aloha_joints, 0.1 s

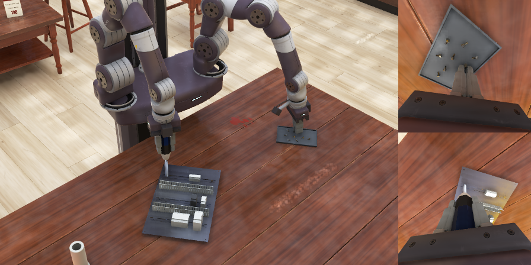R joints -11 -4 30 126 0 27 26, 305 -143 141, 1 0 -100, 26 97 0, 33. L joints 32 7 67 80 -20 19 59, 350 397 17, 5 16 -99, -96 29 0, 5. Torso joints 640. Base. Camera 1397 -709 1218, -65 41 -64, 53 85 1
[0.552, 0.130, 1.174, 1.403, -0.340, 0.331, 1.036, 0.05, -0.185, -0.066, 0.526, 2.199, -0.003, 0.475, 0.450, 0.35, 0.640, 0.000, 0.000, 0.000]

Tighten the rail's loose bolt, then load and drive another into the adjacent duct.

[0.550, 0.129, 1.174, 1.404, -0.339, 0.332, 1.036, 0.08, -0.181, -0.060, 0.529, 2.197, 0.011, 0.475, 0.435, 0.00, 0.640, 0.000, 0.000, 0.000]
